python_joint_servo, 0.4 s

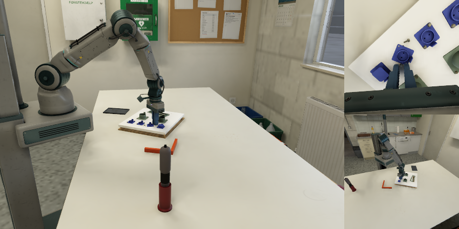R joints 42 51 32 111 -49 33 -150, 512 -130 46, -1 0 -100, 9 100 0, 10. Torso joints 546. Base. Camera -253 -1186 569, 60 72 -34, 77 -64 2
arm.servo_j([0.726, 0.893, 0.567, 1.936, -0.859, 0.582, -2.625])
arm.gripper.move(0.010)
torso.move(0.546)
base.move(0.000, 0.000, 0.000)

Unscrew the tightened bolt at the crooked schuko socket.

arm.servo_j([0.622, 0.841, 0.415, 1.942, -0.670, 0.502, -2.075])
